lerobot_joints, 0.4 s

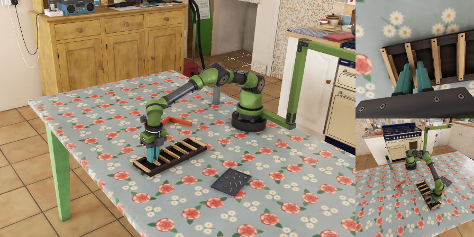R joints -16 64 -23 48 -7 84 -122, 587 53 35, 1 -7 -100, -99 -12 0, 14. Camera 1245 1129 814, -53 -73 -43, -82 58 2
{"j1.pos": -15.6, "j2.pos": 64.1, "j3.pos": -22.6, "j4.pos": 47.7, "j5.pos": -6.9, "j6.pos": 83.7, "j7.pos": -121.6, "grip.pos": 15}

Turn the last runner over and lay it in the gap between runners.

{"j1.pos": -15.6, "j2.pos": 64.4, "j3.pos": -22.4, "j4.pos": 47.8, "j5.pos": -6.8, "j6.pos": 83.2, "j7.pos": -121.8, "grip.pos": 10}
